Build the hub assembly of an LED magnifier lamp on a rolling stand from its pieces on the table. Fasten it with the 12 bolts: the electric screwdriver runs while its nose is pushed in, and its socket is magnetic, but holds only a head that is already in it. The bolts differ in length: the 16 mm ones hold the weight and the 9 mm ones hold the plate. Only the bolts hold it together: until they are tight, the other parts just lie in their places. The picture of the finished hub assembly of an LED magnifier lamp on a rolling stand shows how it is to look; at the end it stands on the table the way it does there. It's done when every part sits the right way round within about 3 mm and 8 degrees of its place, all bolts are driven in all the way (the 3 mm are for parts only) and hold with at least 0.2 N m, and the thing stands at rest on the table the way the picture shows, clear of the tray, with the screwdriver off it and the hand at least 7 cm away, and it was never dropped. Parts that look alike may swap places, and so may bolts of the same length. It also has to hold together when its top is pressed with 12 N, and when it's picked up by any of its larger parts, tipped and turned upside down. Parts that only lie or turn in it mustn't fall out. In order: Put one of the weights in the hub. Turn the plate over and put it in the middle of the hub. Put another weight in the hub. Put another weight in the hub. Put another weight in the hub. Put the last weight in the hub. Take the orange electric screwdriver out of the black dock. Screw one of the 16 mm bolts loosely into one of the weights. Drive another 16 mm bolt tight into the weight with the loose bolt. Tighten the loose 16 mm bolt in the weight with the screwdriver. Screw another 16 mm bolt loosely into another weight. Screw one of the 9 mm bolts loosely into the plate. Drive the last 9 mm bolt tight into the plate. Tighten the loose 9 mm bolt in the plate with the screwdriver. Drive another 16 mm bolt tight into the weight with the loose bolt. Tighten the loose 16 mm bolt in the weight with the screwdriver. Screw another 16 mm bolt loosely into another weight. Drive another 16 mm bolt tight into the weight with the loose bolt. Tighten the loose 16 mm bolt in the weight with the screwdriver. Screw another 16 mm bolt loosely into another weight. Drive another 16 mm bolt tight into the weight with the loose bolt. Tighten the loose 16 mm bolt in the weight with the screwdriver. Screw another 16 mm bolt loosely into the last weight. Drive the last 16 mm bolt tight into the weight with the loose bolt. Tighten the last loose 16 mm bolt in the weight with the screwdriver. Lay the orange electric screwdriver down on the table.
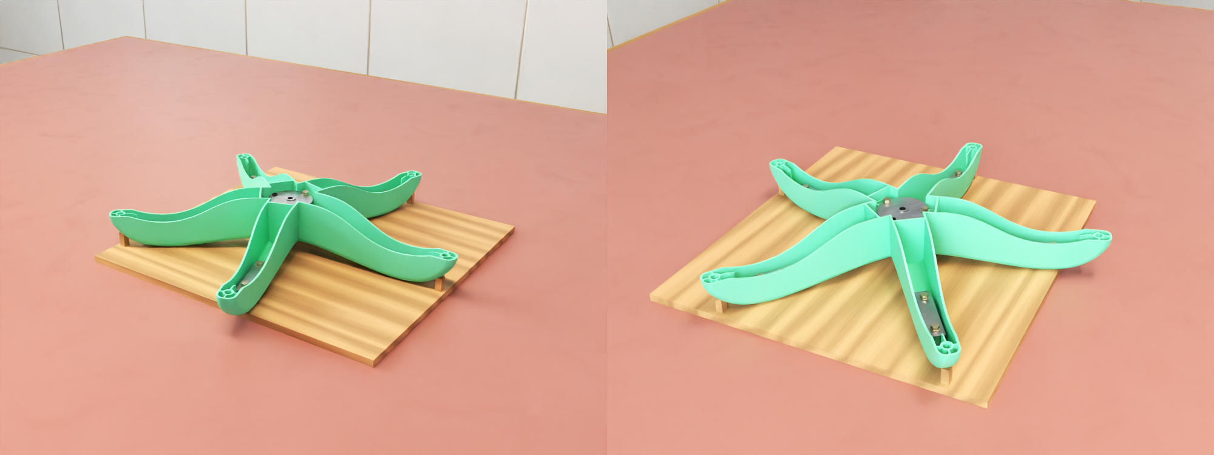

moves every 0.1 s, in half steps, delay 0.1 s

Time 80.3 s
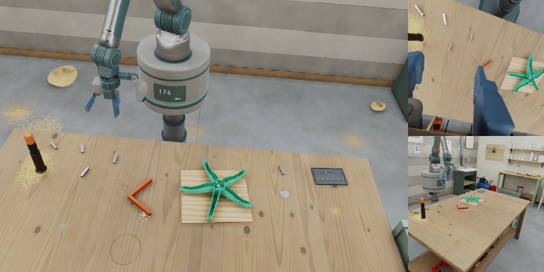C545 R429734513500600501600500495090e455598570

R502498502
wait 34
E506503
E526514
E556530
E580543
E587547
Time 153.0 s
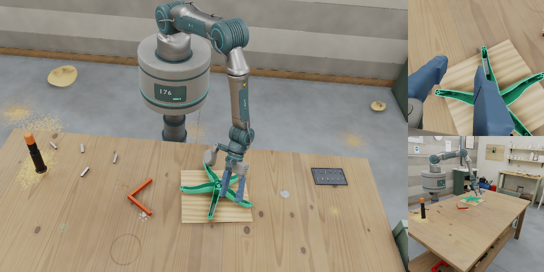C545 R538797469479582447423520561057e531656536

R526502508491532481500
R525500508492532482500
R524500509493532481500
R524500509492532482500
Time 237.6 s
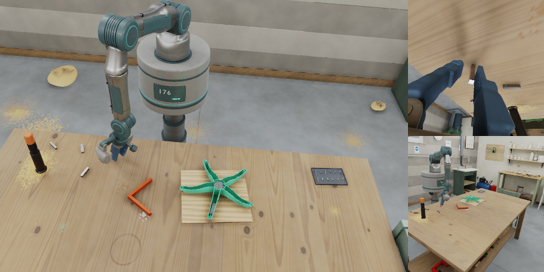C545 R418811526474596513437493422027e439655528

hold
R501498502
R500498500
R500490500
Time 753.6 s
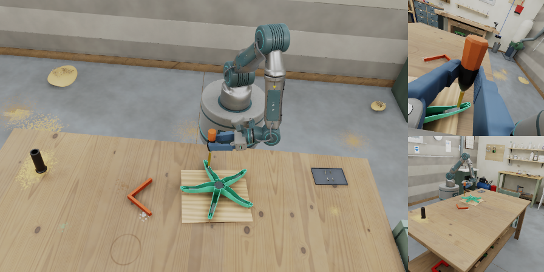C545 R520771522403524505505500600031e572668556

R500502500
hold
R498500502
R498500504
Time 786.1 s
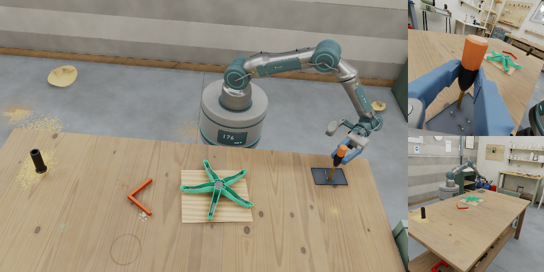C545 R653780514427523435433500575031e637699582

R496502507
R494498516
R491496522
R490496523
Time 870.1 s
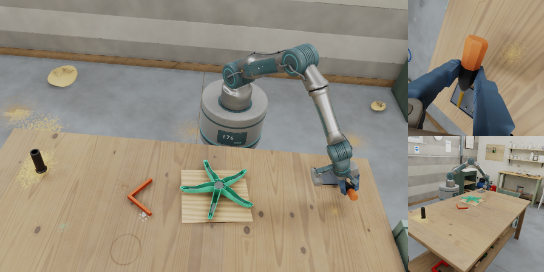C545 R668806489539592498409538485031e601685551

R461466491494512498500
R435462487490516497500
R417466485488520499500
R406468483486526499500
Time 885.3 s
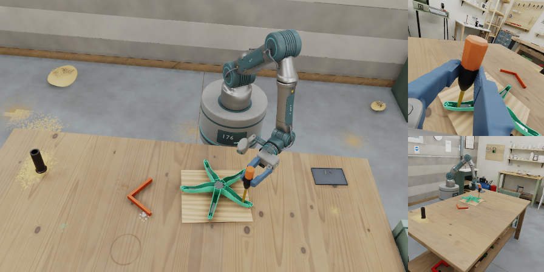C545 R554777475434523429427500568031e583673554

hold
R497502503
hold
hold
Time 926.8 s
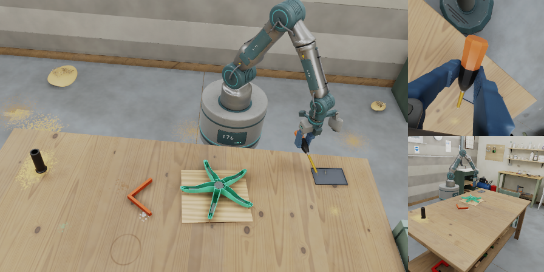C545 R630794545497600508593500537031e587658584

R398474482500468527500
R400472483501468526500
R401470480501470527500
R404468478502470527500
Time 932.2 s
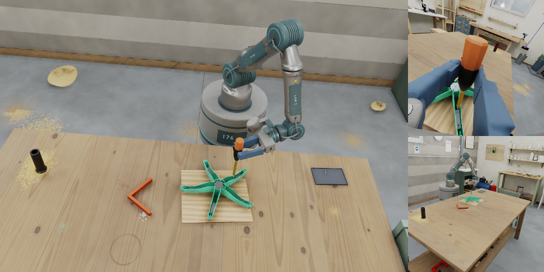C545 R546768507407524471471500596031e585667563

R503504509
R502506507
R499508504
R498508501
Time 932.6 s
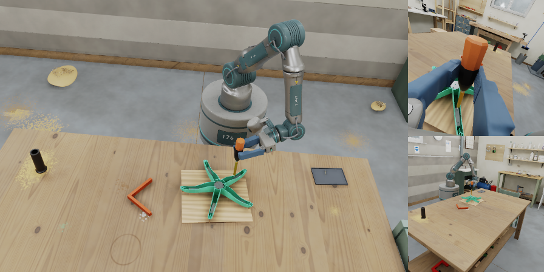C545 R546769508407524471471500596031e586668562

R497508503
R497506503
R498504501
R498502501
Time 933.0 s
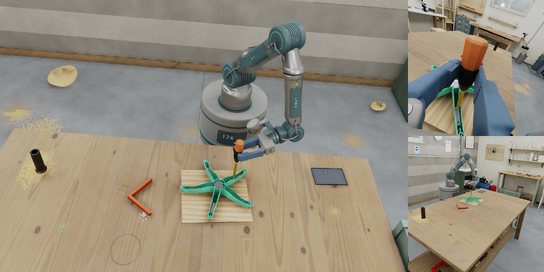C545 R546771508407524471471500596031e587669561

R499502502
hold
R499500502
hold
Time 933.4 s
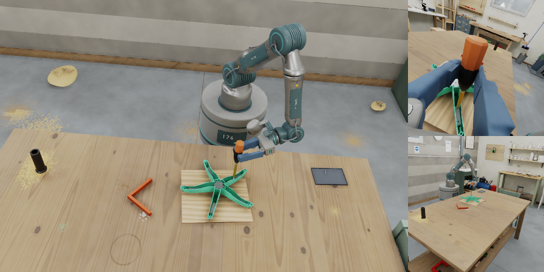C545 R546772508407524471471500596031e587670560

R498500501
hold
hold
R499498504
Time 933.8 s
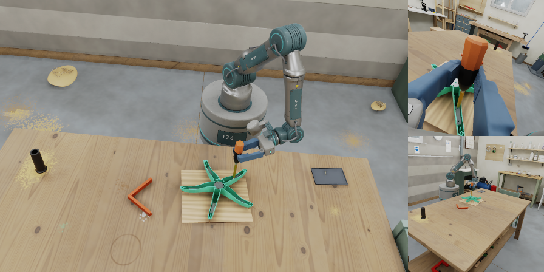C545 R546773508407524471471500596031e587670559

R499500504
hold
R499500502
R498500501
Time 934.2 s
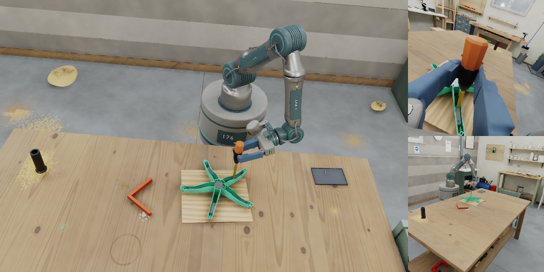C545 R546773508407524471471500596031e587671559

R498500499
R496498499
R494498500
R494498500
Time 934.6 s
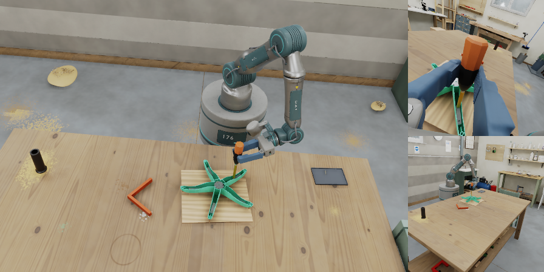C545 R546774507407524471471500596031e587671559

R494498500
hold
R498498501
R499500502
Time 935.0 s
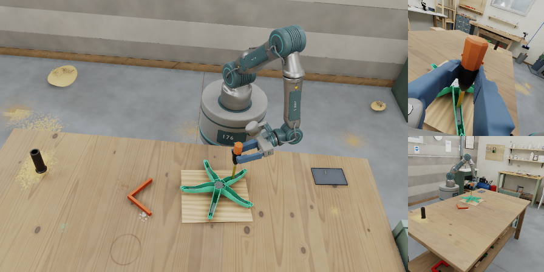C545 R545774507407524471471500596031e587671558

R499502502
hold
R497500503
R497500503
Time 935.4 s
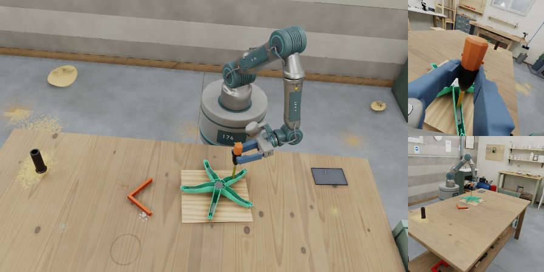C545 R545775507407524471471500596031e587672558

R499502502
R499502502
R498496501
hold
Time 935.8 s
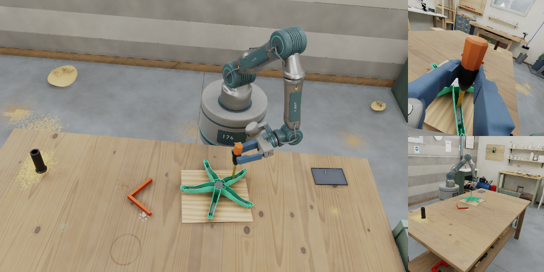C545 R545775507407524471471501596031e588672557

hold
hold
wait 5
R499498502
R501498502
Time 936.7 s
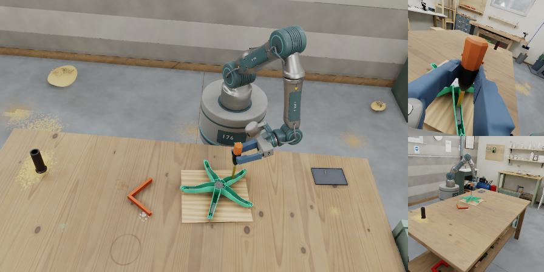C545 R545775507407524471471500596031e587672558

R504500501
hold
R502498501
hold
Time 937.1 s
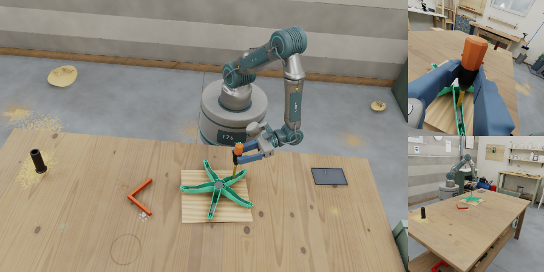C545 R546775507407523471471500596031e588672557

R498500501
R495500503
hold
R499498502500500500500
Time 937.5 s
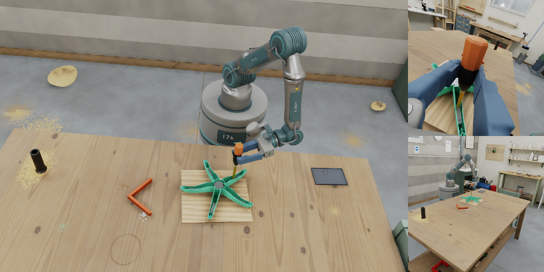C545 R546775507407524471471500596031e588672557

hold
hold
hold
hold
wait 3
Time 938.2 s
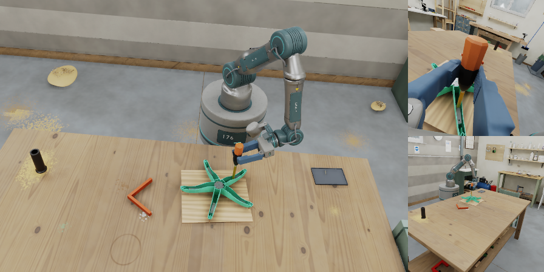C545 R546775507407523471471500596031e588672557

hold
R498500501
R495502503
R497504503
R497504503
R498504501
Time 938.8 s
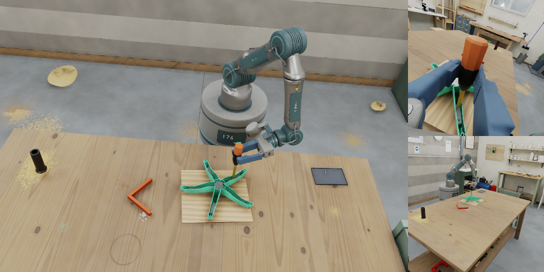C545 R546775507407523471471501596031e588672557

hold
R498502501
hold
hold
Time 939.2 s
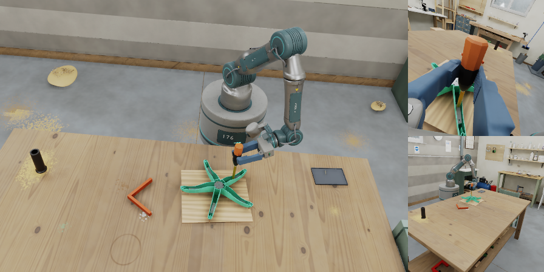C545 R546776507407523471471501596031e588673557

R499502502
hold
hold
R498502501
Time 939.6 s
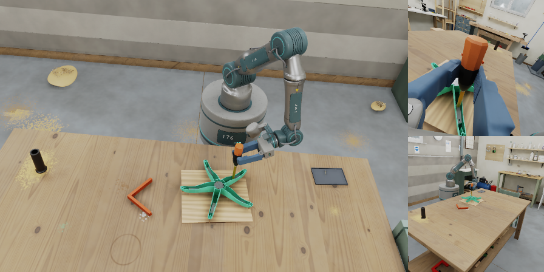C545 R546776507407523471471500596031e588673557

hold
R497502503
R497502503
hold
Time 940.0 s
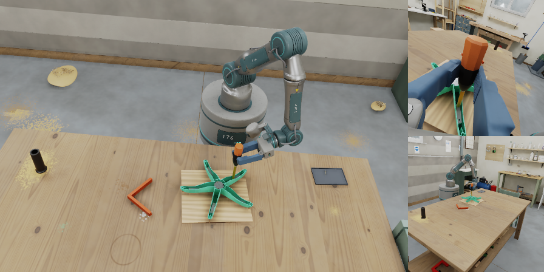C545 R546776507407523471471501596031e588673557

hold
hold
hold
R498502501
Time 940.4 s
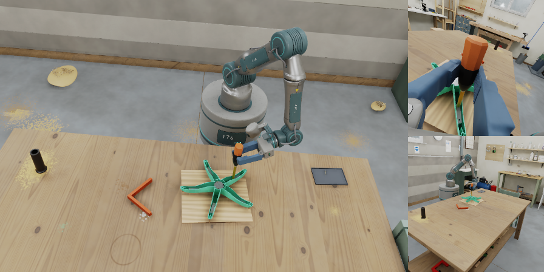C545 R546776507407523471471501596031e588673557

hold
hold
hold
hold
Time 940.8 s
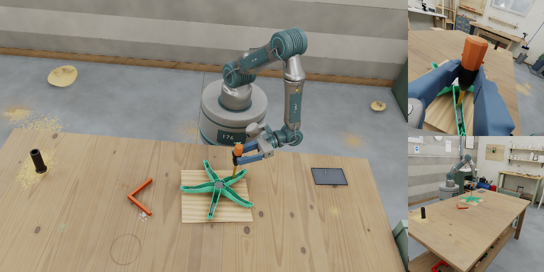C545 R546776507407523471471501596031e588673557

hold
R497502503
hold
hold
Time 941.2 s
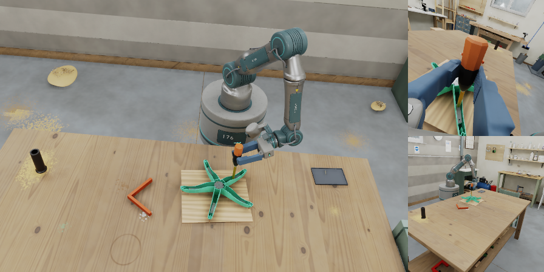C545 R546776507407523471471501596031e588673557

R498504501
hold
hold
hold
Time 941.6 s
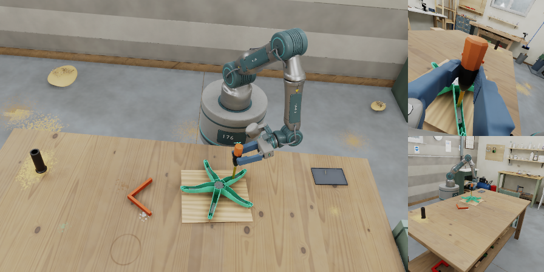C545 R546777507407523471471501596031e588673556

hold
hold
hold
hold
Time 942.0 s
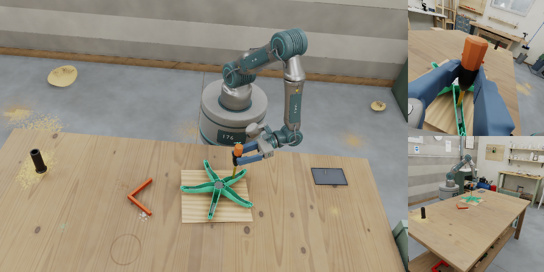C545 R546777507407523471471501596031e588673556

hold
hold
hold
hold
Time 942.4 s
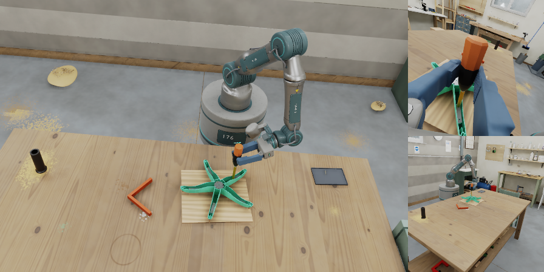C545 R546777507407523471471501596031e588673556

hold
R497500503
hold
R497498503
